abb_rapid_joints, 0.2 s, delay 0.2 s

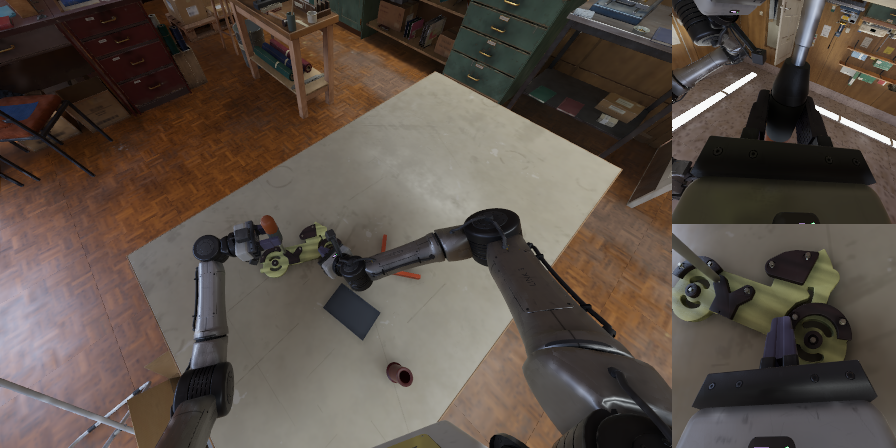R joints 60 31 -110 104 -9 -50 -86, 493 -52 31, 70 39 -60, 48 -88 0, 0. L joints 22 7 -8 77 101 -84 99, 537 75 158, 0 -100 3, 100 0 0, 35. Torso joints 368. Base. Head -16 62. Camera 223 -18 738, 45 -13 -88, -27 -96 0
T_ROB_R: MoveAbsJ [60.1,31.1,-110.4,104.0,-9.3,-50.0,-86.2], vmax, fine, tool0;
T_ROB_R: g_MoveTo 0.0;
T_ROB_L: MoveAbsJ [22.3,7.3,-7.8,77.4,100.8,-83.5,98.8], vmax, fine, tool0;
T_ROB_L: g_MoveTo 34.8;
Set_torso [367.7];
Set_base [0.0,0.0,0.0];
Set_head [-15.8,62.0];

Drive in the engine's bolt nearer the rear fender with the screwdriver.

T_ROB_R: MoveAbsJ [59.6,30.8,-110.9,103.2,-9.0,-49.8,-86.2], vmax, fine, tool0;
T_ROB_R: g_MoveTo 0.3;
T_ROB_L: MoveAbsJ [21.9,7.4,-7.8,77.5,100.5,-83.5,98.4], vmax, fine, tool0;
T_ROB_L: g_MoveTo 0.0;
Set_torso [366.8];
Set_base [0.2,0.0,0.0];
